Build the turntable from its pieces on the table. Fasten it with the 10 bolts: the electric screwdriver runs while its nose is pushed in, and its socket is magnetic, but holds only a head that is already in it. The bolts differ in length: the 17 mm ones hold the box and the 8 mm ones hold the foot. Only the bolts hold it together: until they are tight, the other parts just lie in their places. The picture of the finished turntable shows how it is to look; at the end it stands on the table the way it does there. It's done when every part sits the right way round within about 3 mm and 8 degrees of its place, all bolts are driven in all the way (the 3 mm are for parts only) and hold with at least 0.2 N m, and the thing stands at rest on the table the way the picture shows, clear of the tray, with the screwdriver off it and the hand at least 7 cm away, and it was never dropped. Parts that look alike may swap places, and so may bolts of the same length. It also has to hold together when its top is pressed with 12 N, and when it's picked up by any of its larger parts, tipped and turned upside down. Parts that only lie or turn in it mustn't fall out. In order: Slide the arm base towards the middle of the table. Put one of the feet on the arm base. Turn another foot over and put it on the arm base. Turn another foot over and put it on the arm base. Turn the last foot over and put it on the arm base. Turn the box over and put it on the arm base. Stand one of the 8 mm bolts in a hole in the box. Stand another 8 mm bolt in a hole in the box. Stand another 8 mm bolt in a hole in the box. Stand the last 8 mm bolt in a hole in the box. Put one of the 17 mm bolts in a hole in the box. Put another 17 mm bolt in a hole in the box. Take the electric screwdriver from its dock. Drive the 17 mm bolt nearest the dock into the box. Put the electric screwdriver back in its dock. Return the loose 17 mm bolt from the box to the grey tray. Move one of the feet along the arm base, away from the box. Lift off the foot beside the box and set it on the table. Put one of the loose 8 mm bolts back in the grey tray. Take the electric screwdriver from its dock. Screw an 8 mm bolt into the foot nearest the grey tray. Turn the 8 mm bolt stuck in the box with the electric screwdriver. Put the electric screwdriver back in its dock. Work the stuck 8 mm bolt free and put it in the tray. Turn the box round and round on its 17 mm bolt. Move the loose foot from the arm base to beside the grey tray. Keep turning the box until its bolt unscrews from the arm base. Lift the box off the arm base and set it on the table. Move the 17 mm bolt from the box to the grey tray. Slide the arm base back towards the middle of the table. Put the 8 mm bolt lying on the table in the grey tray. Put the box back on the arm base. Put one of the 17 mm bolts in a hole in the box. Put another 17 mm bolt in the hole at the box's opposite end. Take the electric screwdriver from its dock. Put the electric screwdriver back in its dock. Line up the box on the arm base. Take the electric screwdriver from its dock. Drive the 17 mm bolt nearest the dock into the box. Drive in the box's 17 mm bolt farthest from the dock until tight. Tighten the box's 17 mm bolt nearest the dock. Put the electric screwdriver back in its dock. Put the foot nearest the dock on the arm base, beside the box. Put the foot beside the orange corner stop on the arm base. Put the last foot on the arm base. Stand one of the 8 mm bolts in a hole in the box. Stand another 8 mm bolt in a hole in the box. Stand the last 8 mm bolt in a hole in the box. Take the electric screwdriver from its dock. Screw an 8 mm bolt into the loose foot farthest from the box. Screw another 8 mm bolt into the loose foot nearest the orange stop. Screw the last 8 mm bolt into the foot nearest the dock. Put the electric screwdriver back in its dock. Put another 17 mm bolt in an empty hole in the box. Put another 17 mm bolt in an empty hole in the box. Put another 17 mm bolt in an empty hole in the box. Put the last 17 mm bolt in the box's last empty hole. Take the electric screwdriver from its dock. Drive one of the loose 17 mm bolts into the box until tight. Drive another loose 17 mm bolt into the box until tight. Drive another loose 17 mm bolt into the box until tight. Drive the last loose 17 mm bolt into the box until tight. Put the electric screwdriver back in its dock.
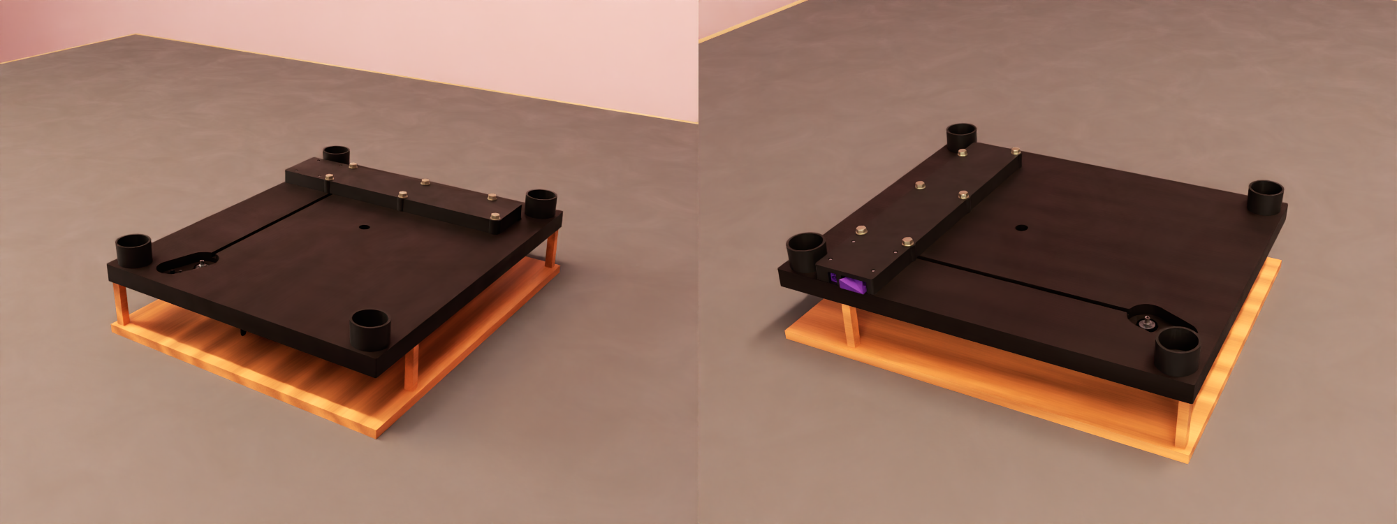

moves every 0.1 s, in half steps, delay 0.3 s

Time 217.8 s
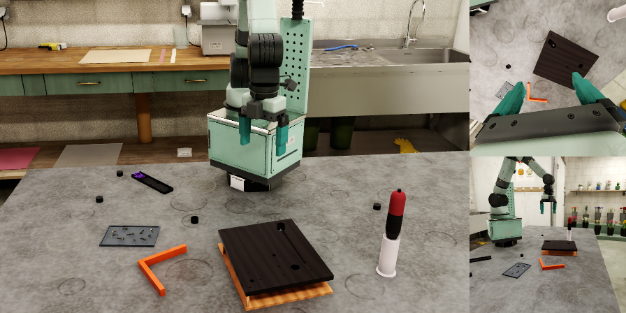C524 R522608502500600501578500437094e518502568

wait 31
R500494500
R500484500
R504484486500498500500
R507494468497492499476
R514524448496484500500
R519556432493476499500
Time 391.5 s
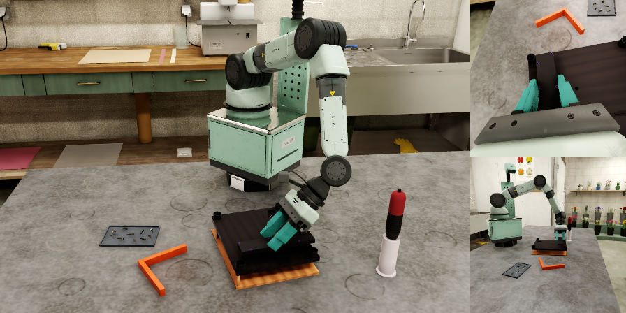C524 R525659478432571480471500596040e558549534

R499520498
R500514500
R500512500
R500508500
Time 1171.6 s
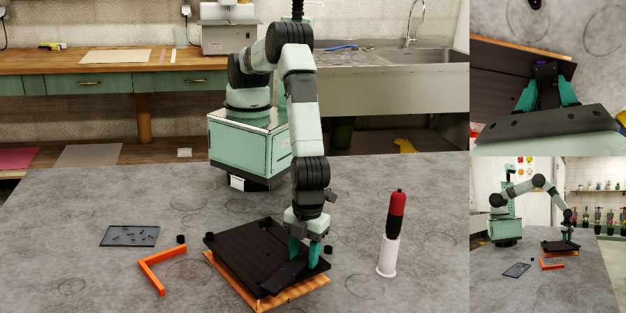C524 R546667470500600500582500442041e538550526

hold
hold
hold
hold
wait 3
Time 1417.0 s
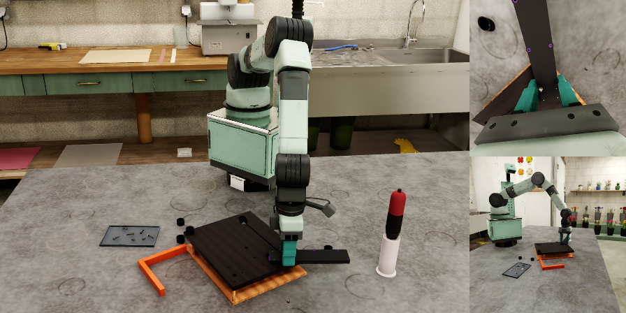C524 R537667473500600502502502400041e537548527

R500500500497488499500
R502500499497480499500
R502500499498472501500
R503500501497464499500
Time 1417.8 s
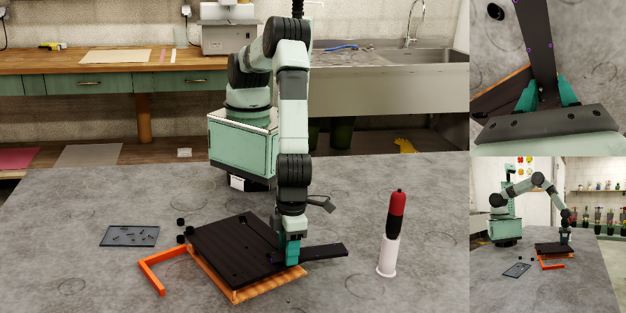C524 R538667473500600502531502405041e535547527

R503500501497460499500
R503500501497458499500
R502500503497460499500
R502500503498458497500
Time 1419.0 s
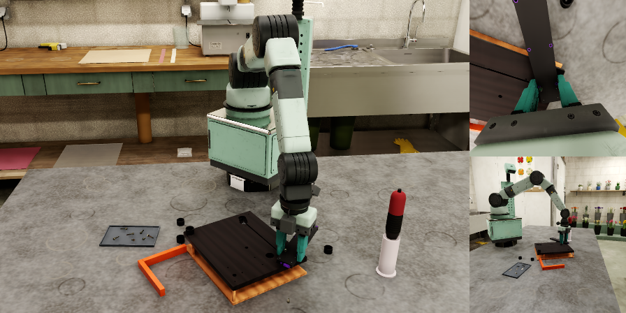C524 R539667475499600501592502460041e529545526

R500500504500458496500
R500500504501460497500
R498500505501460497500
R497500504500460496500
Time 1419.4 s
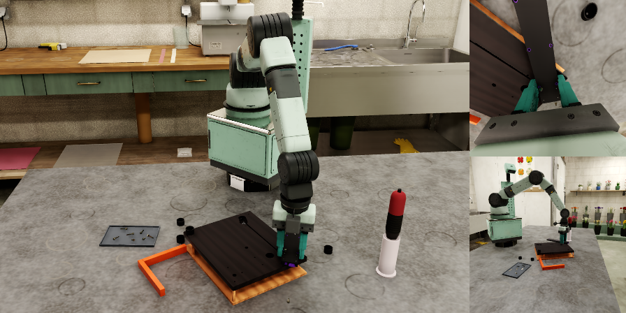C524 R539667476498600501599502489041e525545526

R497500504501458497500
R497500504501458497500
R497500504503460496500
R497500504503460496500
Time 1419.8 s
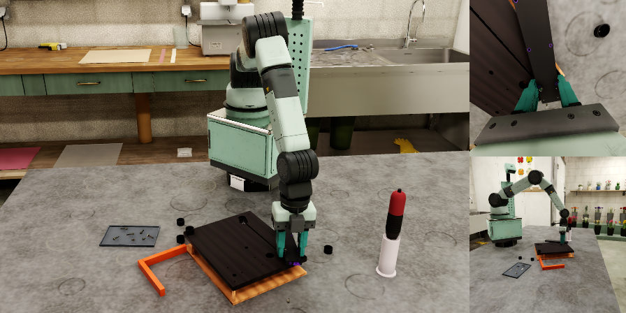C524 R539666477498600500598502518041e522545526

R497502504501458497500
R497502504501460497500
R497500504503460496500
R497500504503458496500
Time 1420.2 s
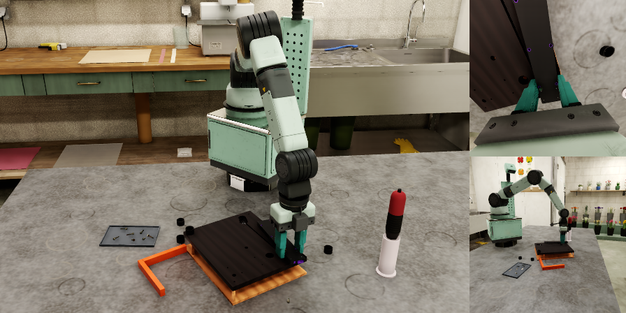C524 R538666478498600500589502546041e519545525

R497500504502458499500
R497500504503458498500
R497500502503460498500
R497500502503460496500
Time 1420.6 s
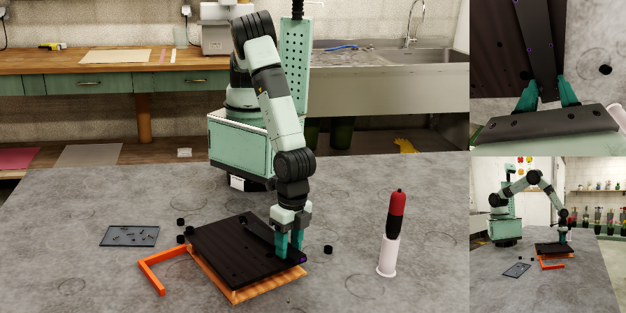C524 R538666478498600500569501572041e516545525

R498500501503458498500
R498500501503460498500
R498500501503460498500
R497500502503458498500
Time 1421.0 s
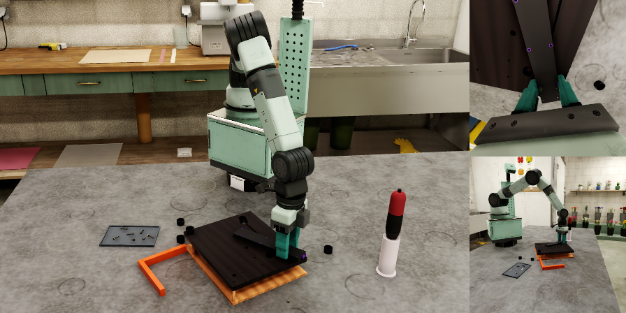C524 R537666479499600499546501589041e512545525

R497500502503460498500
R497500502503466498500
R498500501504474500500
R499500503504482500500
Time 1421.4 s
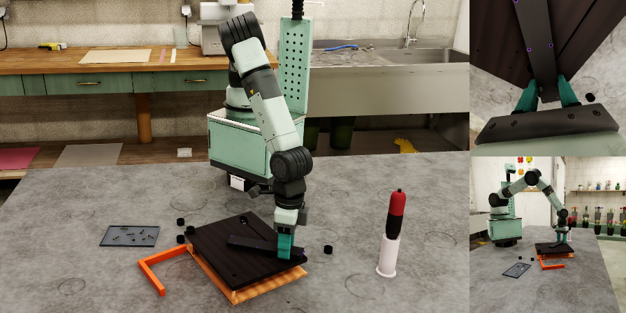C524 R536666479499600499522501598041e508546525

R499498503504488500500
hold
hold
hold
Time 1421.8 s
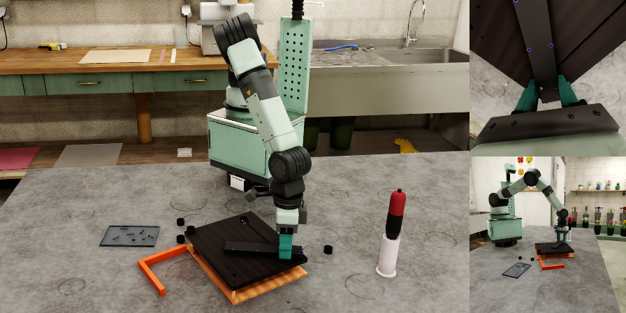C524 R536666478500600499508501600041e506547525

hold
hold
hold
hold
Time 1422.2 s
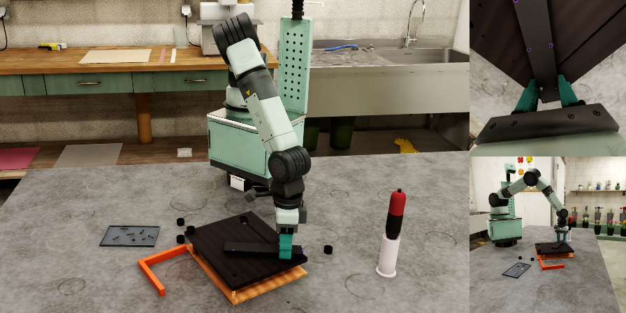C524 R536666479500600499507501600041e506547525

hold
hold
hold
R500500500
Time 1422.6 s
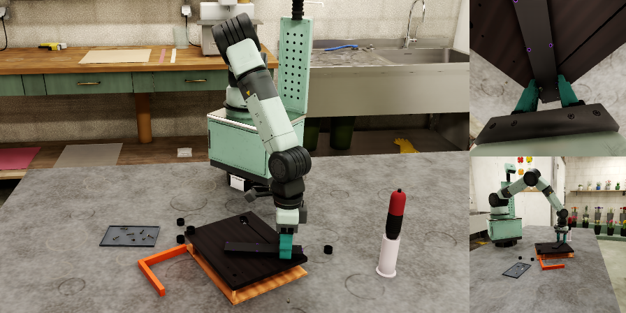C524 R536666479500600500507500600041e506547525

hold
hold
hold
hold
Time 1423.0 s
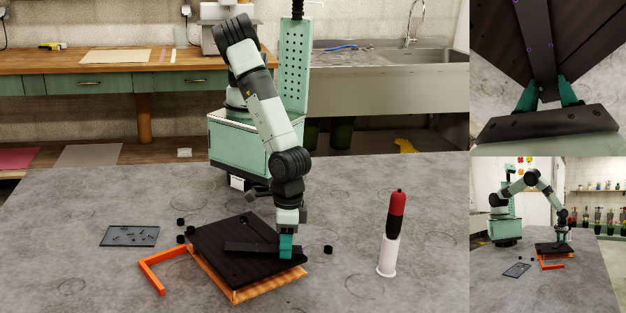C524 R536666479500600500507500600041e506547525

hold
hold
hold
hold
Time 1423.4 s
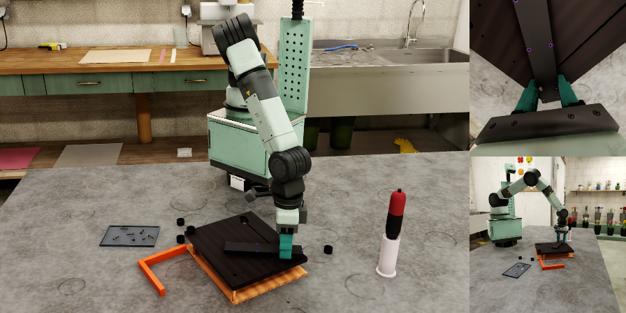C524 R536666479500600500507500600041e506547525

hold
hold
hold
R500500500502498499514
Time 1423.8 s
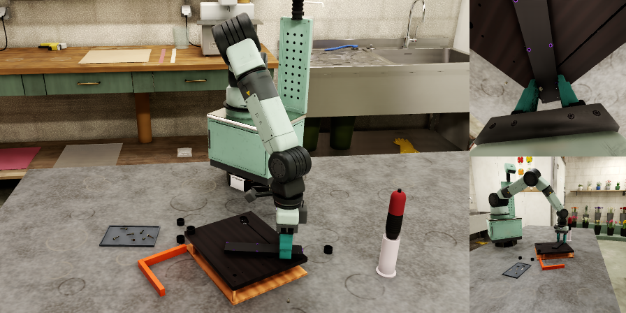C524 R536666479500600500507500600041e506547525

hold
hold
R500500500503500501500
R501500502
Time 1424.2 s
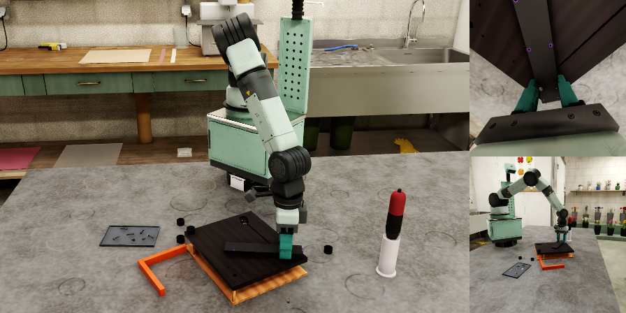C524 R536666479500600499506501600042e506547525

R501494502
R501486502
R498482501
R498482501
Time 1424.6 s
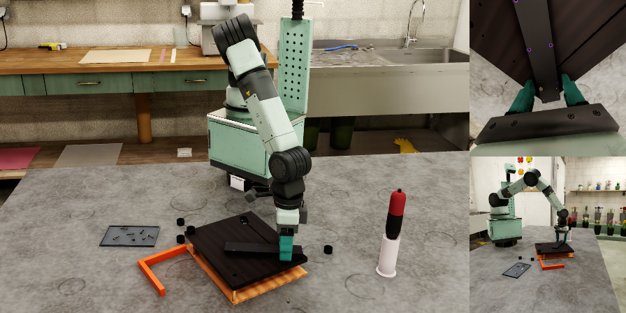C524 R536666479500600500506500600055e506547525

R497488499500510500500
R500496500500526500500
R500500500500550500500
R500500500500570500500
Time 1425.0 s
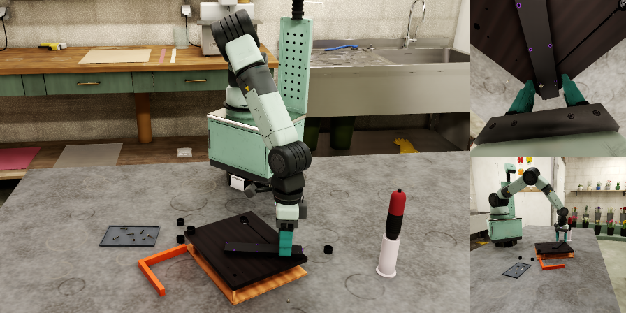C524 R535663479500600500511500599055e506545526

R500500500500588500500
R500500500500598500500
R500500500500602500500
R500500500500604500500
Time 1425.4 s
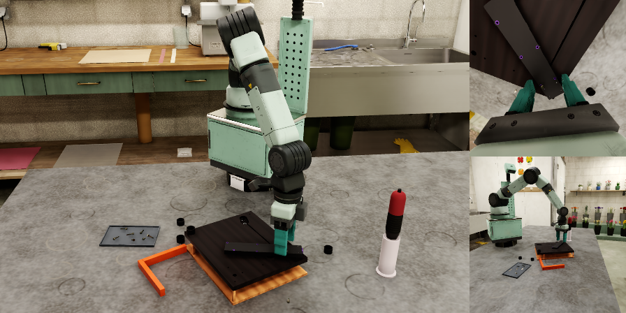C524 R536663479500600501553500585055e510543526

R500500500500604500500
R500500500500604500500
R500500500500604500500
R500500500500604500500
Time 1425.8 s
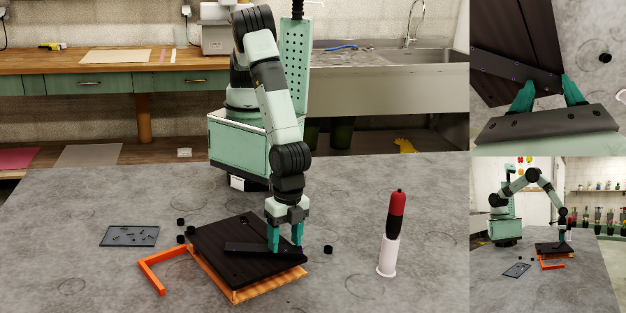C524 R536663479500600501596500528055e518541527

R500500500500606500500
R500500500500604500500
R500500500500602500500
R500500500500602500500
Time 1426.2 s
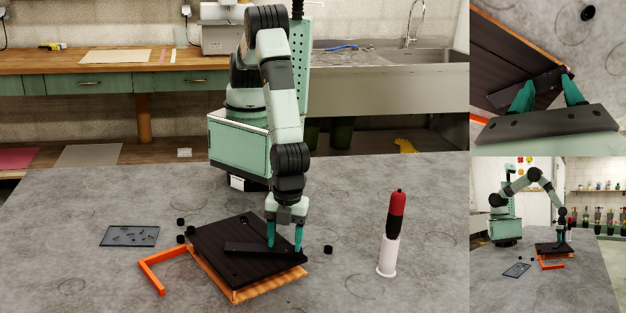C524 R536663479500600501584501446055e526540528

R500500500500598500500
R500500500500590500500
R500500500500576500500
R500500500500556500500
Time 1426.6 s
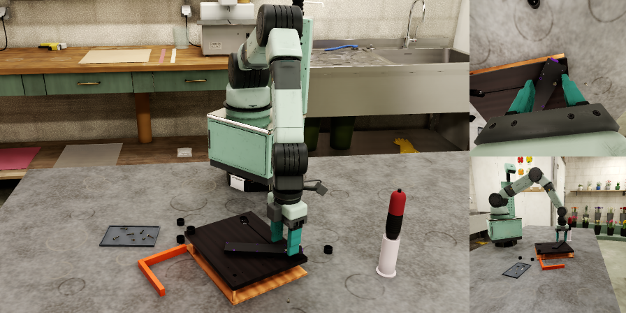C524 R536663479500600501536501407055e533540530

R500500500500532500500
hold
hold
hold
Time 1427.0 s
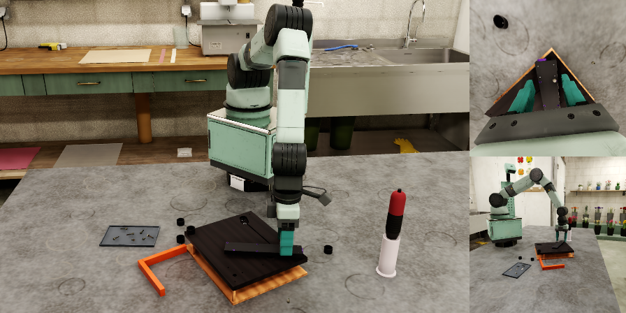C524 R536663479500600501494501400055e538541530

hold
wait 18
R499502498500502500503
R499508498
R497512499500504500494
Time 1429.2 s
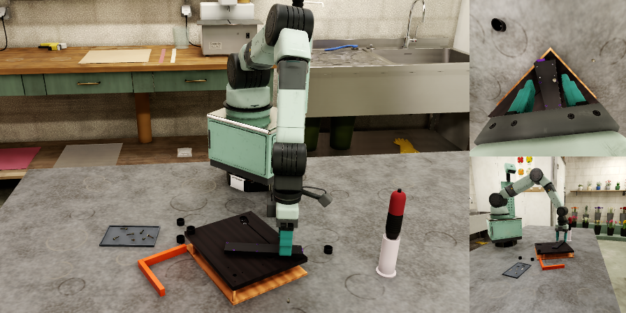C524 R536663479500600501494501400055e538541530

R500514500
R500512500
R500510500500500500505
R500506500
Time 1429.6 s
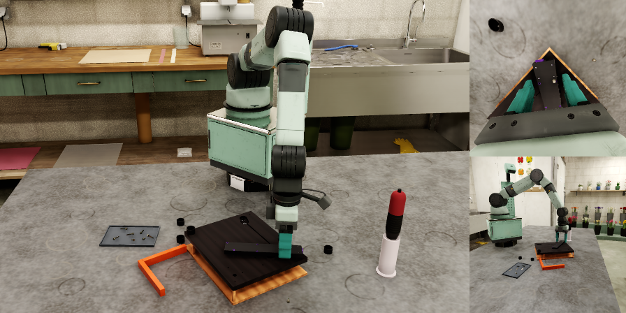C524 R535665479500600501491501400057e538543529

hold
R500500500500500500460
R500500500500500500460
R500500500500500500460
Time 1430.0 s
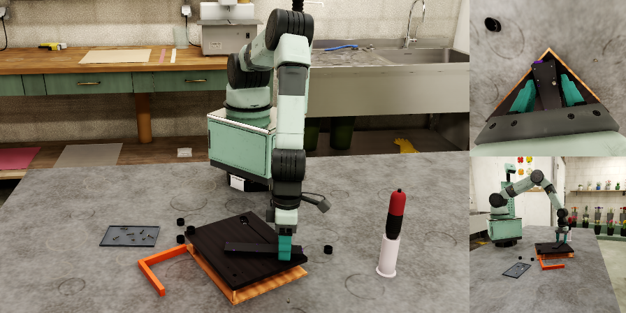C524 R535666479500600501491501400052e538544529

R500500500500500500490
R500500500500500500490
R500500500498500501490
hold
